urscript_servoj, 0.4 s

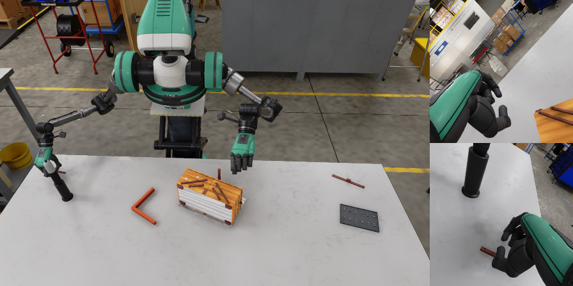R joints -7 36 41 99 58 -72 -14, 408 -538 13, 3 18 -98, 99 -17 0, 3, tips 18 34 104, 19 60 104, 7 44 71, -10 40 64, -21 39 58. L joints 53 57 -17 107 56 -70 10, 609 309 291, 36 0 -93, -90 26 -35, 8, tips 17 -30 106, 18 -63 108, 6 -44 74, -10 -40 66, -22 -39 60. Torso joints 205. Base. Camera 1267 270 1053, -72 -4 -69, -5 100 -1
servoj([-0.1158, 0.6277, 0.7072, 1.7237, 1.0178, -1.2583, -0.2366]) # right
rq_move(246) # right
set_thumb([0.018, 0.034, 0.104]) # right
set_index([0.019, 0.060, 0.104]) # right
set_middle([0.007, 0.044, 0.071]) # right
set_ring([-0.010, 0.040, 0.064]) # right
set_little([-0.021, 0.039, 0.058]) # right
servoj([0.9315, 0.9878, -0.3020, 1.8717, 0.9734, -1.2153, 0.1750]) # left
rq_move(234) # left
set_thumb([0.017, -0.030, 0.106]) # left
set_index([0.018, -0.063, 0.108]) # left
set_middle([0.006, -0.044, 0.074]) # left
set_ring([-0.010, -0.040, 0.066]) # left
set_little([-0.022, -0.039, 0.060]) # left
set_torso([0.205])
set_base([0.000, 0.000, 0.0000])

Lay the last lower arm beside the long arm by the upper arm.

servoj([-0.1605, 0.5778, 0.7474, 1.7323, 1.0534, -1.2457, -0.2815]) # right
rq_move(235) # right
set_thumb([0.018, 0.031, 0.106]) # right
set_index([0.018, 0.064, 0.108]) # right
set_middle([0.006, 0.044, 0.075]) # right
set_ring([-0.010, 0.041, 0.065]) # right
rq_move(233) # left
set_thumb([0.017, -0.031, 0.106]) # left
